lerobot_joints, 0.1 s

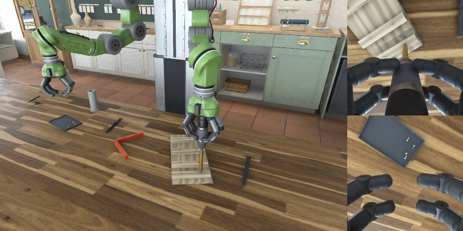R joints 14 -14 77 48 57 -144 -73, 492 -301 171, 0 0 -100, -42 91 0, 26, tips 18 -21 130, 18 21 131, -18 21 131, -18 -21 130. L joints 22 12 53 43 51 -136 -66, 554 390 161, 2 1 -100, 9 100 1, 11, tips 19 14 130, 18 -13 130, -18 -11 130, -18 13 131. Torso joints 730. Base. Camera 1195 603 589, -80 -39 -46, -43 90 -1
{"right_j1.pos": 14.3, "right_j2.pos": -14.2, "right_j3.pos": 77.1, "right_j4.pos": 47.8, "right_j5.pos": 57.0, "right_j6.pos": -143.6, "right_j7.pos": -72.6, "right_grip.pos": 21, "right_thumb_x.pos": 18.4, "right_thumb_y.pos": -21.4, "right_thumb_z.pos": 130.2, "right_index_x.pos": 18.4, "right_index_y.pos": 21.1, "right_index_z.pos": 130.8, "right_middle_x.pos": -18.4, "right_middle_y.pos": 20.9, "right_middle_z.pos": 130.6, "right_ring_x.pos": -18.4, "right_ring_y.pos": -20.8, "right_ring_z.pos": 130.5, "left_j1.pos": 22.1, "left_j2.pos": 12.0, "left_j3.pos": 53.0, "left_j4.pos": 43.0, "left_j5.pos": 50.9, "left_j6.pos": -135.9, "left_j7.pos": -66.1, "left_grip.pos": 9, "left_thumb_x.pos": 18.5, "left_thumb_y.pos": 14.3, "left_thumb_z.pos": 129.8, "left_index_x.pos": 18.4, "left_index_y.pos": -13.2, "left_index_z.pos": 130.0, "left_middle_x.pos": -18.4, "left_middle_y.pos": -11.4, "left_middle_z.pos": 130.0, "left_ring_x.pos": -18.4, "left_ring_y.pos": 13.3, "left_ring_z.pos": 130.7, "t1.pos": 730.5, "forward.pos": 0.0, "left.pos": 0.0, "turn_left.pos": 0.0}

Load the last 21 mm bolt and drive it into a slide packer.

{"right_j1.pos": 14.3, "right_j2.pos": -14.1, "right_j3.pos": 77.0, "right_j4.pos": 47.8, "right_j5.pos": 56.9, "right_j6.pos": -143.5, "right_j7.pos": -72.6, "right_grip.pos": 21, "right_thumb_x.pos": 18.4, "right_thumb_y.pos": -21.1, "right_thumb_z.pos": 130.2, "right_index_x.pos": 18.4, "right_index_y.pos": 21.2, "right_index_z.pos": 130.7, "right_middle_x.pos": -18.4, "right_middle_y.pos": 21.4, "right_middle_z.pos": 130.8, "right_ring_x.pos": -18.4, "right_ring_y.pos": -20.5, "right_ring_z.pos": 130.8, "left_j1.pos": 22.0, "left_j2.pos": 11.8, "left_j3.pos": 52.5, "left_j4.pos": 43.3, "left_j5.pos": 50.5, "left_j6.pos": -135.2, "left_j7.pos": -66.5, "left_grip.pos": 0, "left_thumb_x.pos": 17.7, "left_thumb_y.pos": 9.2, "left_thumb_z.pos": 126.7, "left_index_x.pos": 21.4, "left_index_y.pos": -2.2, "left_index_z.pos": 124.0, "left_middle_x.pos": -15.4, "left_middle_y.pos": -2.4, "left_middle_z.pos": 125.0, "left_ring_x.pos": -15.4, "left_ring_y.pos": 1.3, "left_ring_z.pos": 123.7, "t1.pos": 730.6, "forward.pos": 0.0, "left.pos": -0.1, "turn_left.pos": 0.0}
